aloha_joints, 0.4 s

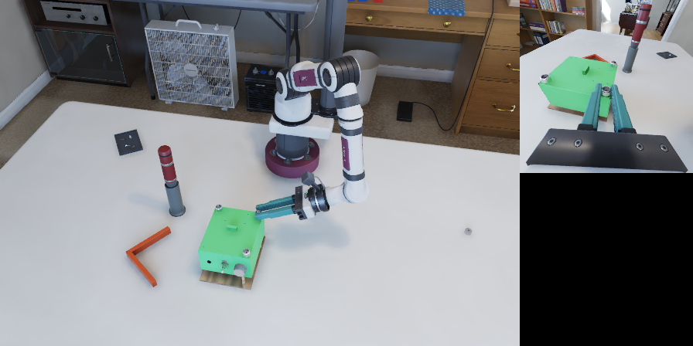R joints -35 51 112 -88 93 -43, 339 -16 874, 17 -92 -34, -98 -18 0, 17. Camera 1150 214 1787, -71 -20 -68, -24 97 -3
[-0.612, 0.888, 1.954, -1.541, 1.617, -0.759, 0.21]

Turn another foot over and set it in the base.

[-0.612, 0.889, 1.954, -1.541, 1.617, -0.759, 0.35]
